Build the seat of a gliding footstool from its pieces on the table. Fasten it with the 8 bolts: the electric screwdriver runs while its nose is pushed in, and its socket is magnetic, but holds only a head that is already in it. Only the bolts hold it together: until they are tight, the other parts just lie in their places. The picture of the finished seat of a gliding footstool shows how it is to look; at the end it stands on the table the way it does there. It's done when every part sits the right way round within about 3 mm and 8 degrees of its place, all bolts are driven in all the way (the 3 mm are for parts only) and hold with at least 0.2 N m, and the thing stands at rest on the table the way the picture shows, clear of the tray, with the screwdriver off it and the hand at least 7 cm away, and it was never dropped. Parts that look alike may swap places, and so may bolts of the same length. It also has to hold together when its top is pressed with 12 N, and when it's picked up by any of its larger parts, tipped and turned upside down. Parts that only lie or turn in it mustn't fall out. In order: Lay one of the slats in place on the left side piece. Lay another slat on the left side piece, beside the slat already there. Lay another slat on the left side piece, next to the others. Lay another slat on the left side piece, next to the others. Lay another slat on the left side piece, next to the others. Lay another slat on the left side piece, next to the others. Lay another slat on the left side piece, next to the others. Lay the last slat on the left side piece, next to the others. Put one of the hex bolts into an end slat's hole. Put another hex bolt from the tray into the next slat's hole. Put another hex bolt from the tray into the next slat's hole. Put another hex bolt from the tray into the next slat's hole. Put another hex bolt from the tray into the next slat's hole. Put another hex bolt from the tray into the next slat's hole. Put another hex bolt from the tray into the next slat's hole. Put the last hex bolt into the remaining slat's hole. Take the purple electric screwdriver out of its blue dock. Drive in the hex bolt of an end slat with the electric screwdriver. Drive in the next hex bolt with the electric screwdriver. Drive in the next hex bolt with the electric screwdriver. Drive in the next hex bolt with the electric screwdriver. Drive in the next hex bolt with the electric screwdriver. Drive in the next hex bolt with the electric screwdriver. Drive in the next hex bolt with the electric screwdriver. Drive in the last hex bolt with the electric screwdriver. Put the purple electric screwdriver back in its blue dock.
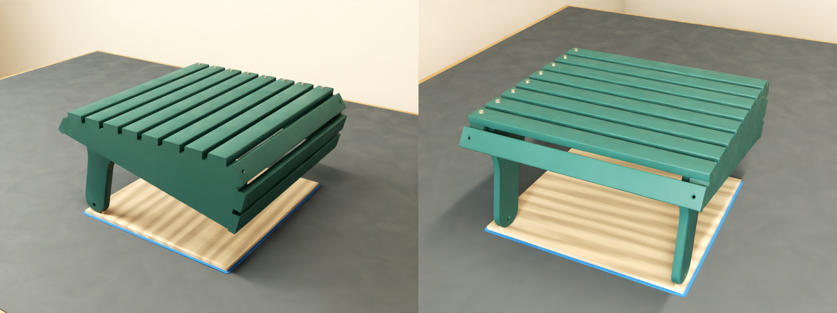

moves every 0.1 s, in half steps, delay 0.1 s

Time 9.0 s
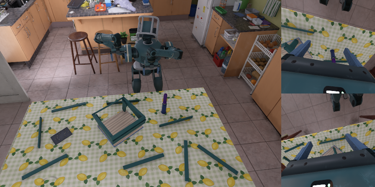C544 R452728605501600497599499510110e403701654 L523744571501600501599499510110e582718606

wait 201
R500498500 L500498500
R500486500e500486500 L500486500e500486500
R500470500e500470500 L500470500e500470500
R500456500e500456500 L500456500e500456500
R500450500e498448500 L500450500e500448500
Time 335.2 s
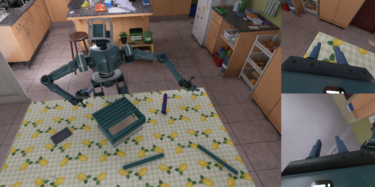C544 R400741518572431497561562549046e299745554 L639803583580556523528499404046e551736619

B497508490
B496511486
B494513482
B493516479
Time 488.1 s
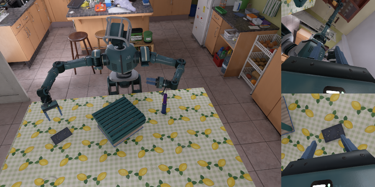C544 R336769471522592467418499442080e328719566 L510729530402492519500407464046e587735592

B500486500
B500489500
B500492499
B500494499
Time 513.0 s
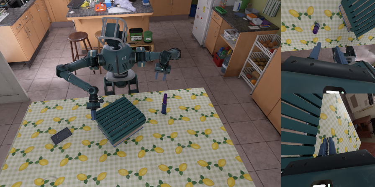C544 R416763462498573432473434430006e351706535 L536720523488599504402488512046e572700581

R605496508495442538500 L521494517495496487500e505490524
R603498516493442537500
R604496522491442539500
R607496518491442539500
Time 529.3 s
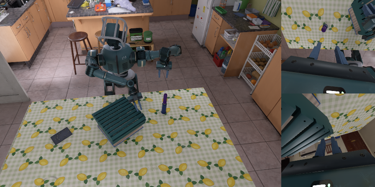C544 R495767487534568435594481529020e409701528 L541719527499600499400499509046e574698587

R414492490522548460500
R411496488522550458500
R409496485522550458500
R408498483522552460500
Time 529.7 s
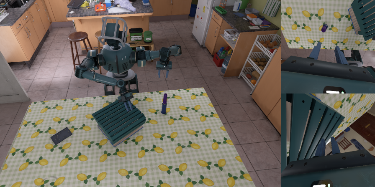C544 R477764485532569435587451491020e390701525 L541719527499600499400499509046e574698587

R407498485522552460500e412518508
R408498483522552460500
R409498483520554459500
R407502485517554461500
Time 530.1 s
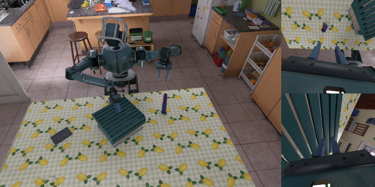C544 R457763481528570434557433452020e370706526 L541719527499600499400499509046e574698587

R405502484517554463500e424522528
R401502483517556463500
R401500485515558462500
R401500483512558464500
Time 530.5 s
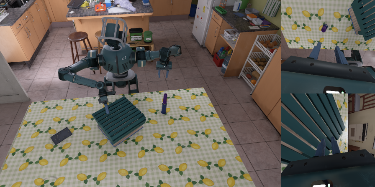C544 R436762476521571433510431429020e353712532 L541719527499600499400499509046e574698587

R402500481512558464500e442516538
R400504481510558463500
R397512482508558465500
R397526482506560466500
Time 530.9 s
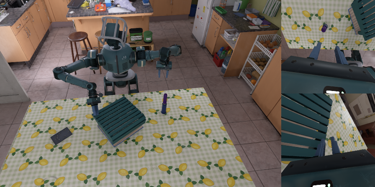C544 R414763472511573432459441430020e339716541 L541719527499600499400499509046e574698587

R399534483505560468500
R404544482503558470500e470524532
R406554482500556471500
R407558487498556473500
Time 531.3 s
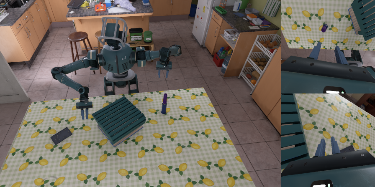C544 R391771468499574432421458456020e331722549 L541719527499600499400499509046e574698587

R406558489498556473500
R409558487496554474500
R411560486493552476500e491520512
R411562486493552478500 Le500500500
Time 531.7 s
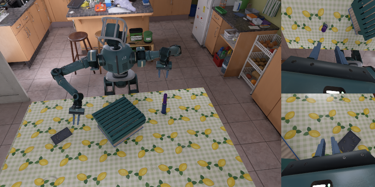C544 R370784465486574434403476494020e327729555 L541719527499600499400499509046e574698587

R409560483490552479500e499524504
R413560486488552481500
R418562489488550483500
R437550490489538487500
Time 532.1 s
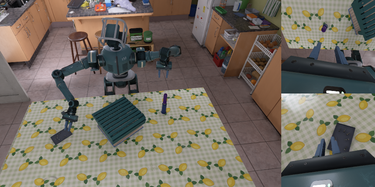C544 R350797462472572437406492534020e326734556 L541719527499600499400499509046e573699587

R456546494494524492500
R476542497497512497500
R492538498498504500500
R500522500
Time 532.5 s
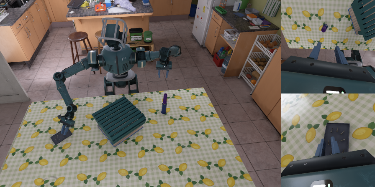C544 R341807460465571439412499548020e328739555 L541719527499600499400499509046e573699587

hold
hold
hold
hold
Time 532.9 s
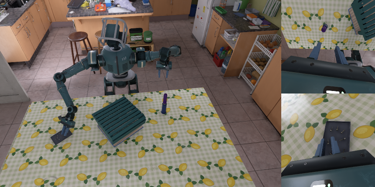C544 R342809460465571438413499548020e328740554 L541719527499600499400499509046e573699587

R500500500
hold
hold
hold
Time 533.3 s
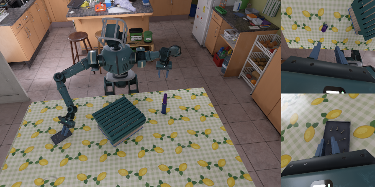C544 R342809460465571438413499548020e328740554 L541719527499600499400499509046e573699587

hold
hold
hold
hold
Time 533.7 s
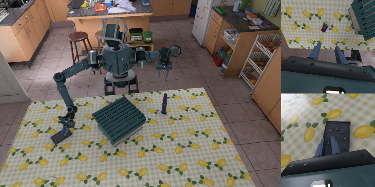C544 R342809460465571439413499548020e328740554 L541719527499600499400499509046e573699587

hold
hold
hold
hold
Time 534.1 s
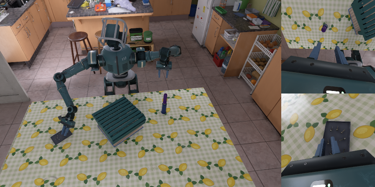C544 R342809460465571439413499548020e328740554 L541719527499600499400499509046e573699587

R500500500500500500493
R500504498500504500500
R500508498500510500500
R502510499500510500500
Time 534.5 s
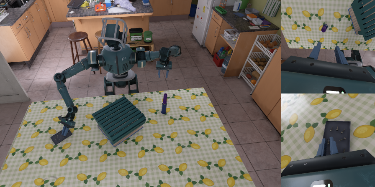C544 R342810460464571439414499550013e329740554 L541719527499600499400499509046e573699587

R502510499500508500500
R500512500500506500500
R500512500
R500512500
